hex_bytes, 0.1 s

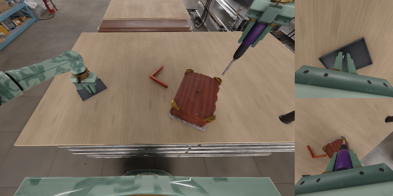R 370 232 408, 0 100 0, 79 0 -61, 34. L -314 520 402, 0 100 1, -100 0 1, 11. Base. Head 0 56. Camera 535, 0 83 56, 100 0 0

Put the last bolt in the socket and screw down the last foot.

800800800800800800C718057FC7F9800800800E64800800800800800
